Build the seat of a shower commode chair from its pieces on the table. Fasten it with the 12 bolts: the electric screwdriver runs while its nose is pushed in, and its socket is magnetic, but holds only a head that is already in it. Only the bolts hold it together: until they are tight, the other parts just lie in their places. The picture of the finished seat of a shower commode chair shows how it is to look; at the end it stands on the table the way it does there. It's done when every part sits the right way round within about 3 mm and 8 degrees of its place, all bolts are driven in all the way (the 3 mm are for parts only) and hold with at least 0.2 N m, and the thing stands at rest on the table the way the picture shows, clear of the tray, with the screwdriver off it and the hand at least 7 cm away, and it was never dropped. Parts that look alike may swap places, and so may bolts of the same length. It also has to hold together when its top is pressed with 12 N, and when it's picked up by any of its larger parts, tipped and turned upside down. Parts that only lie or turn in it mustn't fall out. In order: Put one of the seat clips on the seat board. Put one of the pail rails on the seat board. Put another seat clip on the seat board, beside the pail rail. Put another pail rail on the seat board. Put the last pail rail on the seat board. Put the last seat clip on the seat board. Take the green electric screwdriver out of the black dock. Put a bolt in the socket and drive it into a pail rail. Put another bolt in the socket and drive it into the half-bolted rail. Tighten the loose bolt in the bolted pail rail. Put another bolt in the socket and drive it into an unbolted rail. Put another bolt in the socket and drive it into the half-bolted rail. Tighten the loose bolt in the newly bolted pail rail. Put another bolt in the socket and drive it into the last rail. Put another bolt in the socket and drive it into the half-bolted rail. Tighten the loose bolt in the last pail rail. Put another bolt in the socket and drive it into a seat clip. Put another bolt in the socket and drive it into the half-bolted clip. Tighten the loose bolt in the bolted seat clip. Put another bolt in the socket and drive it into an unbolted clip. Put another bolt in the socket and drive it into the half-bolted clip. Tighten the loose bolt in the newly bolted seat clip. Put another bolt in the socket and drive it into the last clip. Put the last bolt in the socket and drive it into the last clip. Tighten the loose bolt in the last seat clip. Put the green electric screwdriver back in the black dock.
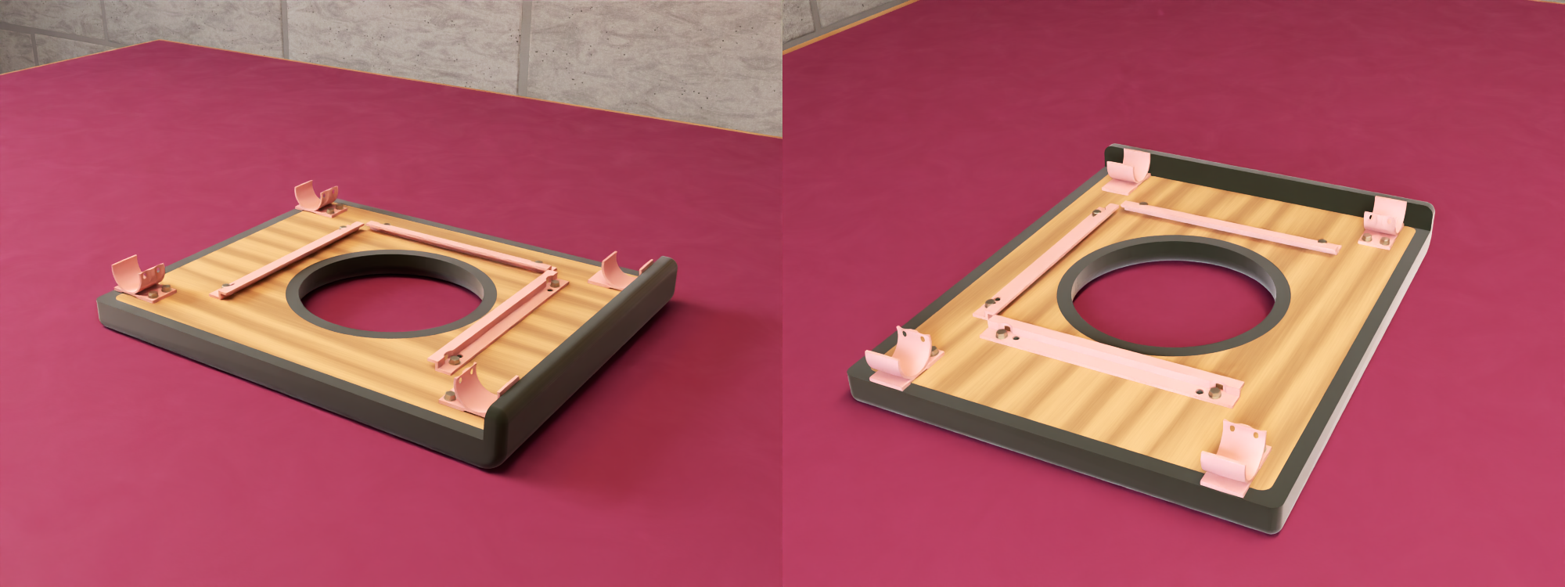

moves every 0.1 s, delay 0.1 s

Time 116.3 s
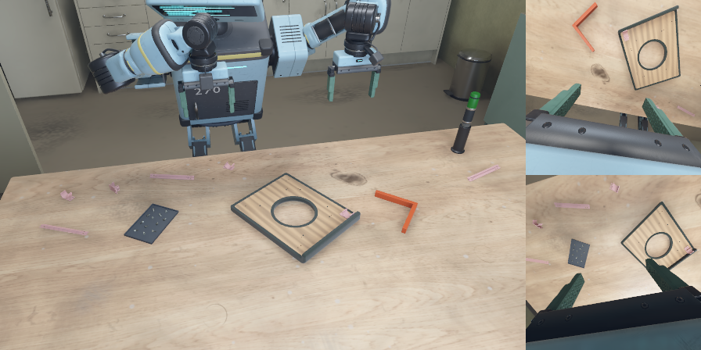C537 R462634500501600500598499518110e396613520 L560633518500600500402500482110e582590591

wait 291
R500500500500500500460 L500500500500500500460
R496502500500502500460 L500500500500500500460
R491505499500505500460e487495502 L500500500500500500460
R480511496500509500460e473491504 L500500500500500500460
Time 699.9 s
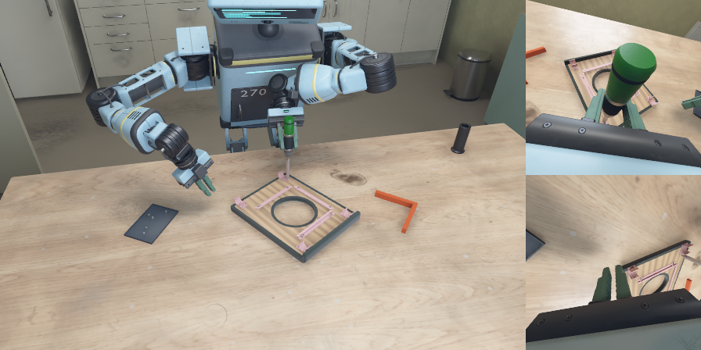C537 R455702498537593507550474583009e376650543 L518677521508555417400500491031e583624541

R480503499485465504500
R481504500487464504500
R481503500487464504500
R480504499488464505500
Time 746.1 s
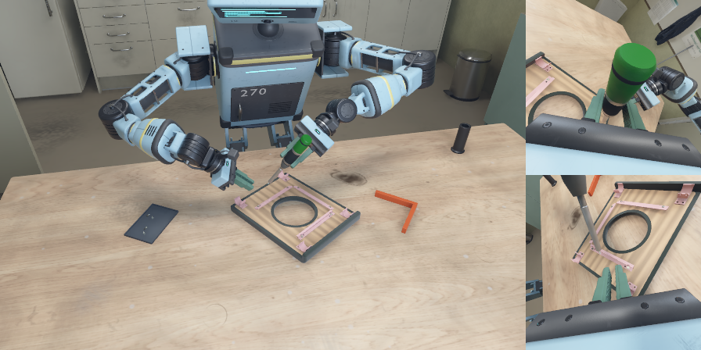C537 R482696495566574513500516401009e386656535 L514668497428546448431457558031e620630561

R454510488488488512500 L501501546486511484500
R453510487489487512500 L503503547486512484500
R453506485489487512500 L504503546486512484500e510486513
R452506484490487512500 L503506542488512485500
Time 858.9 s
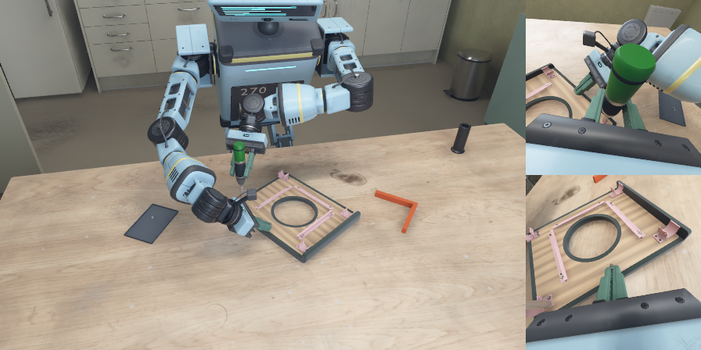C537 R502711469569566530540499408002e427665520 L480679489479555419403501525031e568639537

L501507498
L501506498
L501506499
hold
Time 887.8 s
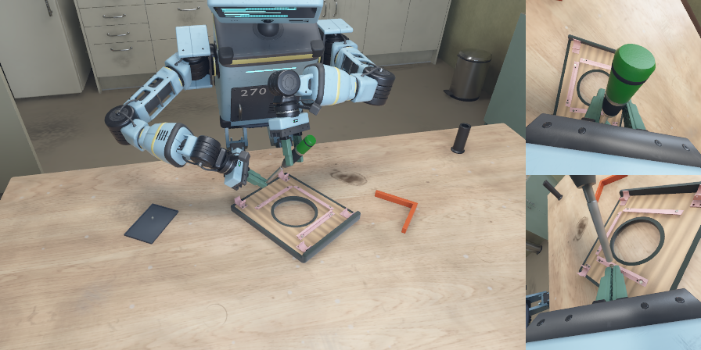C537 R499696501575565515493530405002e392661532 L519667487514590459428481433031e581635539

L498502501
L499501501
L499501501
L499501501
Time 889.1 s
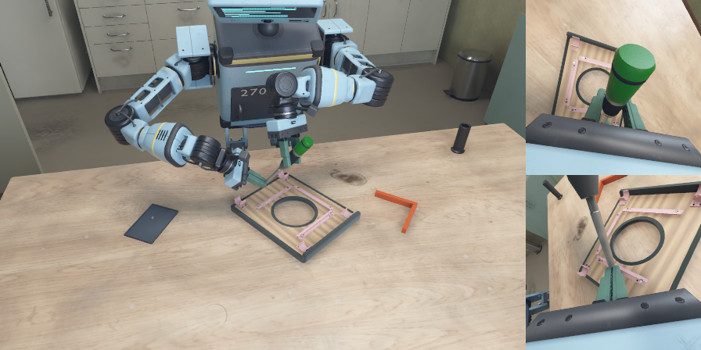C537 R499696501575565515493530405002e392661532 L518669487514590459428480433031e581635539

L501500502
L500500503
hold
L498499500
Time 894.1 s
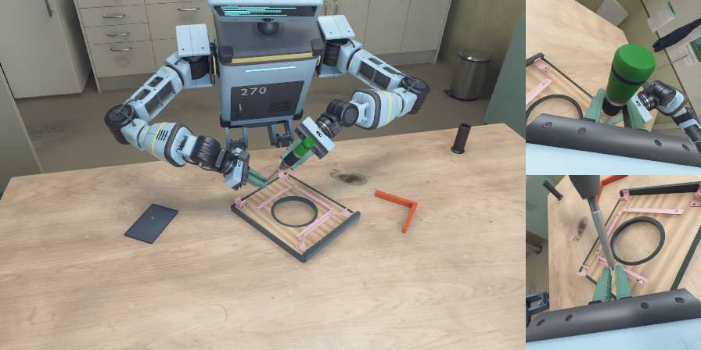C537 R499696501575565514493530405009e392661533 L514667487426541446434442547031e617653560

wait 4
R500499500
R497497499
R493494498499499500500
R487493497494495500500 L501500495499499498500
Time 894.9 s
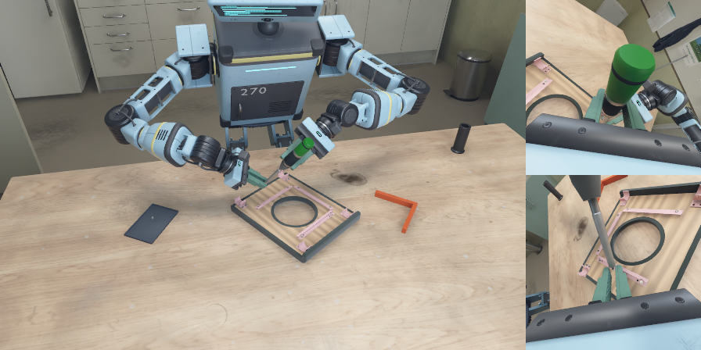C537 R498695501575565515493529405009e391660533 L514667487426541447434442547031e617653560

R481495497487489501500 L503500488497497495500
R478499497480482501500 L504501477495493490500
R477502497475477501500 L506503465493490486500
R478504497473474501500 L507505457492489482500
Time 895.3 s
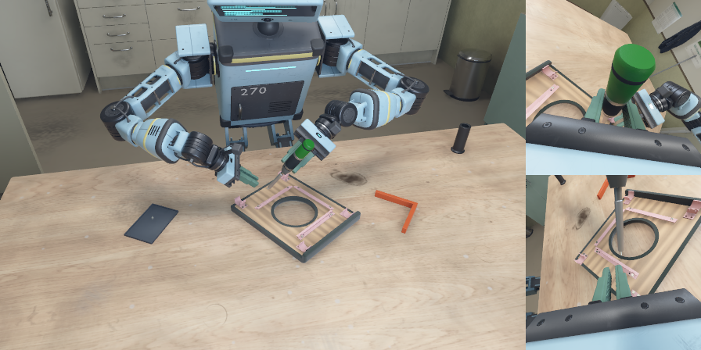C537 R490694499571569514512507401009e387659536 L515668480435546439425452545031e613652556

R479504497473473501500 L509505453492488480500
R479505498474472501500 L510502452492487479500
R480505499474472502500 L510501455493487479500
R481504498475471502500 L509505464494489482500
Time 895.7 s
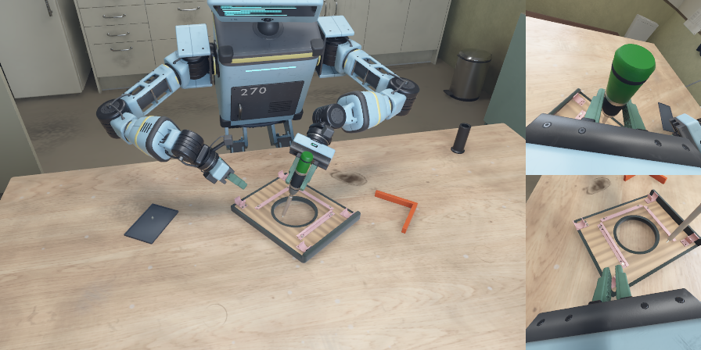C537 R480696498564576512554467423009e384658538 L520670457465554423406486532031e599646547

R481504498476470502500e494495504 L507510474496492486500
R480505498476470502500 L505513485498496492500
R480504498477470502500 L502513495
R479504499478469502500 L501512501
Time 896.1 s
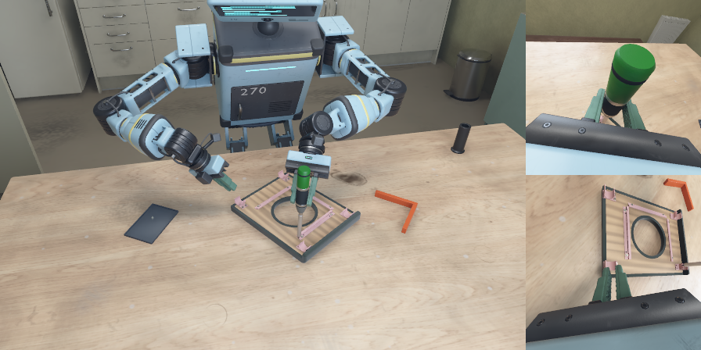C537 R473698498557581511578450463009e381657540 L522674450478555419403499525031e593647544

R479503498478469502500 L500507502
R478503497479468502500
R479504498480468503500
R479504498481467503500e494494504
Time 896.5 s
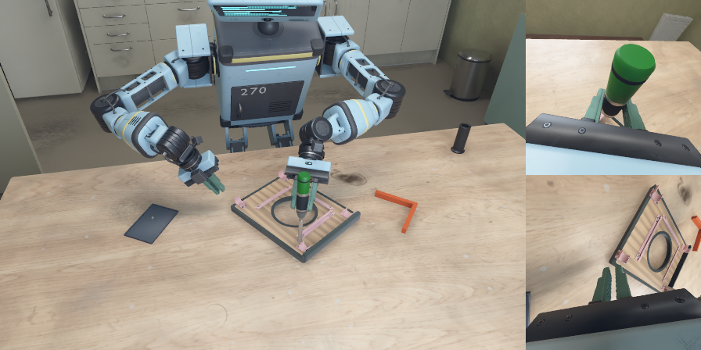C537 R463699497550586509584449518009e378656543 L522677450478555419403499526031e593648544

R479503498481467503500 L500499500
R479502497482467503500
R479503496483466503500
R479504495484465503500
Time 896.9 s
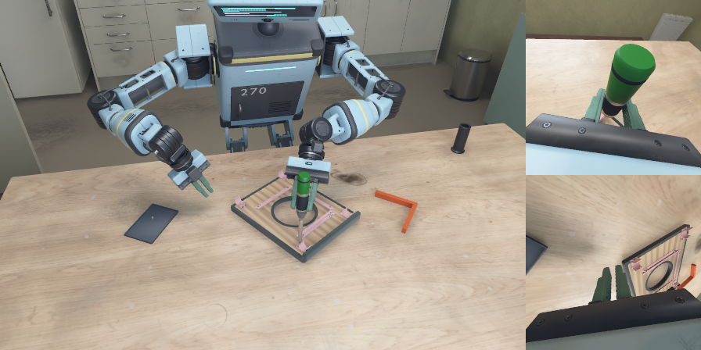C537 R454701495542590508564465568009e376654545 L522677450478555419403499526031e593648544

R480504497485465504500
R480503498485465504500
R479504498486465503500
R479505498487465504500e495494505
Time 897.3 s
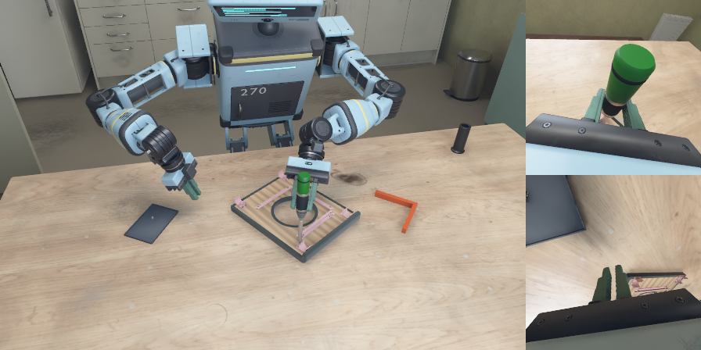C537 R445702494534594506521486597009e374653547 L522677450478555419403499526031e593648544

R480505498487464504500
R480504497488464504500
R479503497489464504500
R480502497490463505500
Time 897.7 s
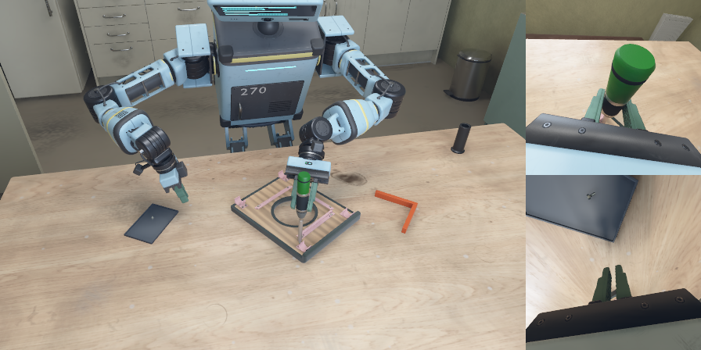C537 R435704492524597504462505592009e372651549 L522677450478555419403499526031e593648544

R480503498491463505500
R479504498492463505500
R478504497492463505500
R479503496493463505500
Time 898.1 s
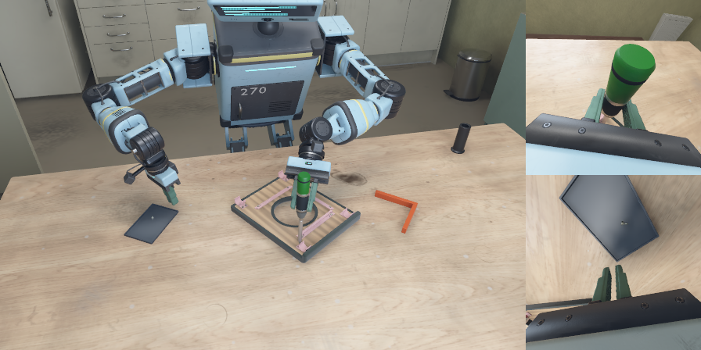C537 R426706491515599502419511557009e371651551 L522677450478555419403499526031e593648544

R480503496495463505500e498495501
R480503496496462506500
R480503497496462506500
R481505498497465505500
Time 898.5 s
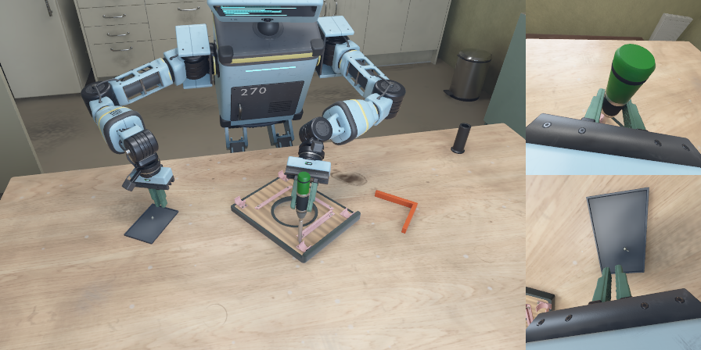C537 R418707489506600501400505504009e370649551 L522677450478555419403499526031e593648544

R482507499498469505500
R488512500498478503500
R493516500499489501500
R497514500
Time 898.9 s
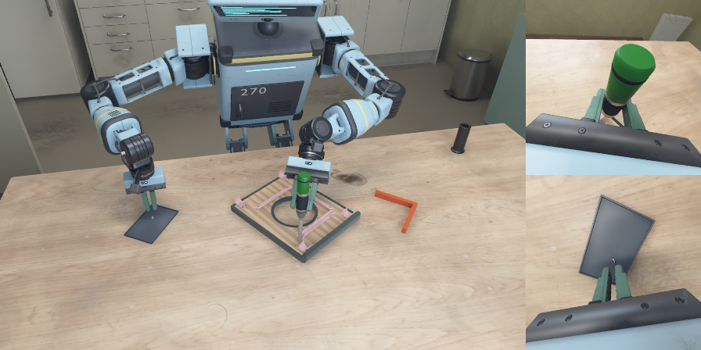C537 R412711489501600500404501472009e369650553 L522677450478555419403499526031e593648544

R499509500
hold
hold
hold
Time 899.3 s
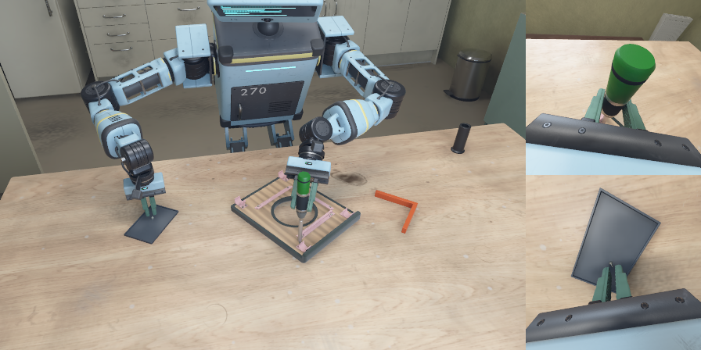C537 R412715489501600500404501472009e369651553 L522677450478555419403499526031e593648544

hold
hold
hold
hold
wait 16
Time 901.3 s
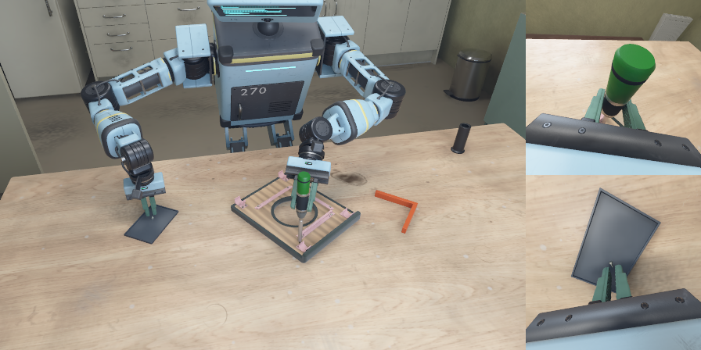C537 R412714489501600500404501472009e369651553 L522677450478555419403499526031e593648544

hold
hold
hold
hold
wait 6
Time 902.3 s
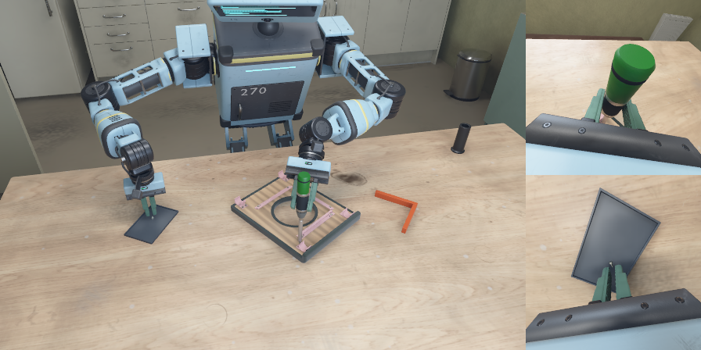C537 R412714489501600500404501472009e369651553 L522677450478555419403499526031e593648544

hold
R501501500500505501500 L502500499
R502503500500509501500 L503501499
R501504501 L503501499
R500505501500502500500 L501501499
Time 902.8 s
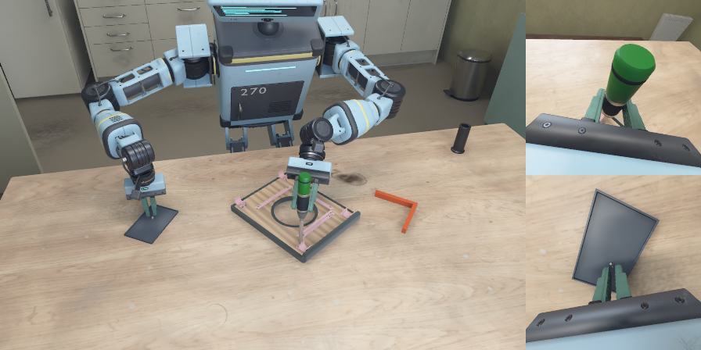C537 R412716489500600500402500479009e369651553 L523677450478555419403499526031e593648544

R500504501
R500503500 L500500500
R500502500 L501500501
R500502500 L500501501
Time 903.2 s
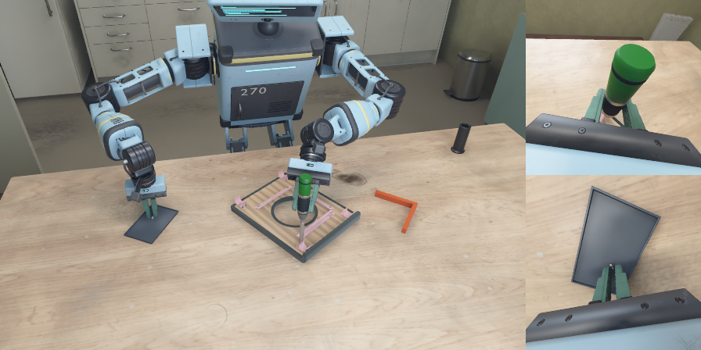C537 R412717489500600500402500480009e369652553 L523678450478555419403499526031e593648544

L500501500
hold
L500500500
hold
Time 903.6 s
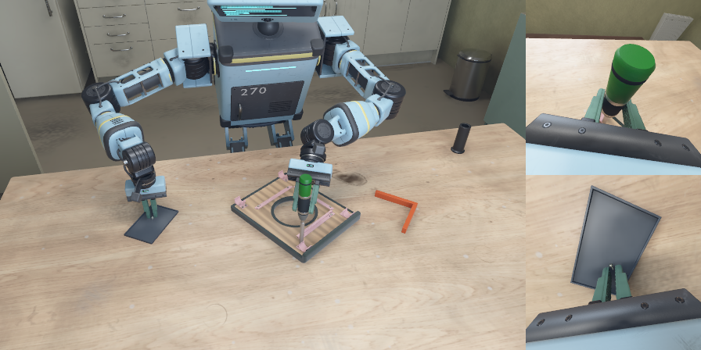C537 R412717489500600500402500480009e369652553 L523678450478555419403499526031e593648544

R500501500500500500491
hold
hold
hold
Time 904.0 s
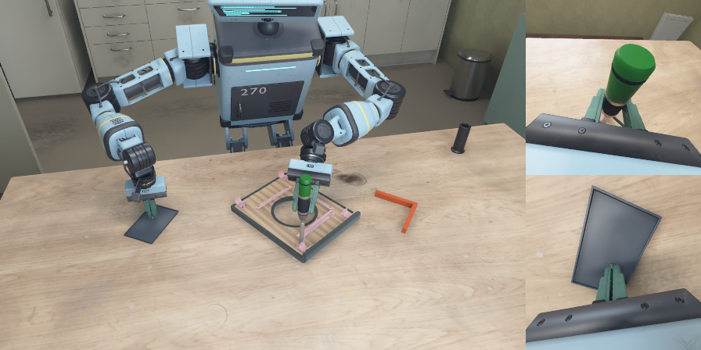C537 R412717489500600500402500480002e370652553 L523678450478555419403499526031e593649544

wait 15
L499500500
L499501500
L499501500
L499501500
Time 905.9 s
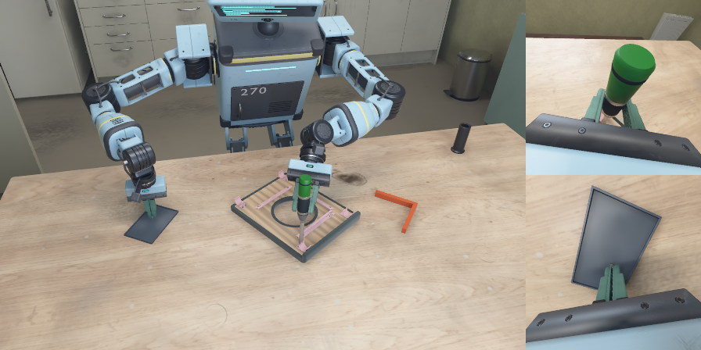C537 R412717489500600500402500480002e370652553 L523679450478555419403499526031e593649544

L499501500
hold
hold
hold
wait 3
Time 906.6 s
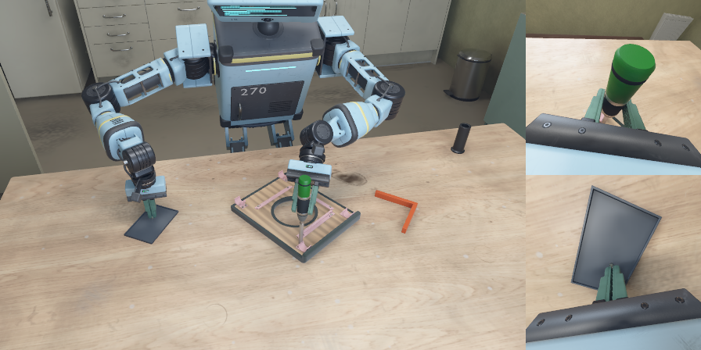C537 R412717489500600500402500480002e370652553 L522679450478554419403500526031e593649544

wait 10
L501501500
L502501499
L503501499
hold
L502501499
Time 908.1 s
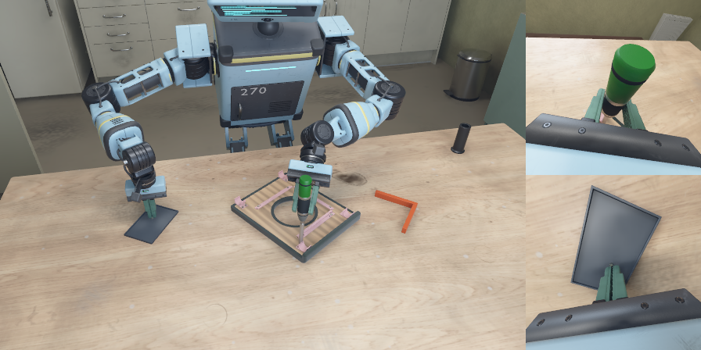C537 R412717489500600500402500480002e369652553 L523679450478554419403499526031e593649544

hold
L501501500
L499500500
hold
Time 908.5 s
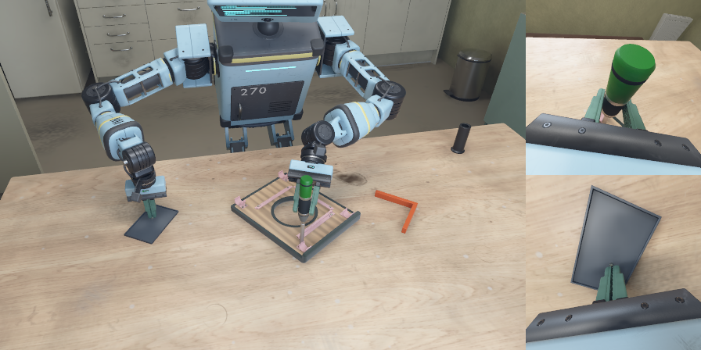C537 R412717489500600500402500480002e369652553 L523679449478554419403499526031e593649544

L499500500
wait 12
R500500500
R500496500 L499501500
R500490500
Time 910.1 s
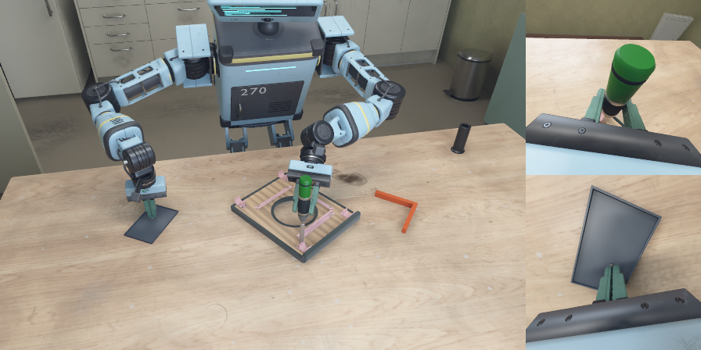C537 R412717489500600500402500480002e369651553 L523679449478555419403500526031e593649544

R501480499500502500500 L500503500
R503474499500505499500 L500505500
R509478499500513498500 L500506500
R515487500501523496500e502496495 L500506500
